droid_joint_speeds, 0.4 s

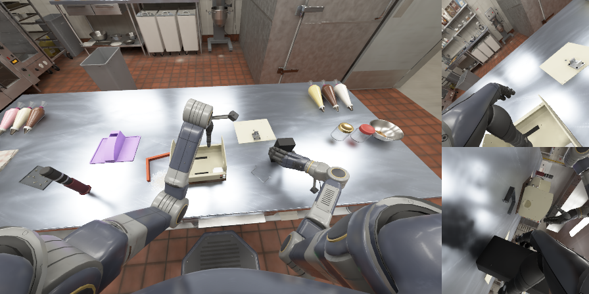R joints 59 9 -14 83 74 -84 -163, 490 -336 71, 92 -1 -39, 1 100 0, 96, tips 15 -11 123, 21 104 125, 4 104 125, -12 105 121, -28 103 103. L joints -24 38 -5 94 -14 -99 23, 531 15 199, 0 0 -100, -100 0 0, 96, tips 15 12 123, 21 -106 124, 4 -106 125, -13 -107 122, -28 -104 102. Torso joints 579. Base. Camera 107 -7 672, 59 -4 -80, -7 -100 0

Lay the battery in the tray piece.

[0.00, 0.00, 0.00, 0.00, 0.00, 0.00, 0.00, 0.15, 0.000, 0.026, 0.003, 0.000, -0.022, 0.003, 0.000, -0.023, 0.000, 0.000, -0.024, 0.000, 0.001, -0.014, 0.007, 0.00, 0.00, 0.00, 0.00, 0.00, 0.00, 0.00, 0.00, 0.000, 0.000, 0.000, 0.000, 0.000, 0.000, 0.000, 0.000, 0.000, 0.000, 0.000, 0.000, 0.000, 0.000, 0.000, 0.000, 0.000, 0.000, 0.000]
